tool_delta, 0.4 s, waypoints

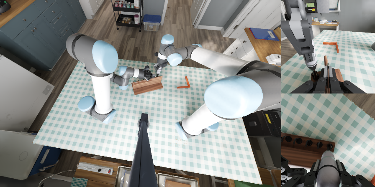R 168 668 557, 0 100 1, 90 0 44, 35. L 110 687 497, 91 39 11, 11 1 -99, 2. Camera 842, 0 91 42, 100 0 0

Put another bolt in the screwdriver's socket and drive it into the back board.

R500500503500500501491 L493502509499502500498
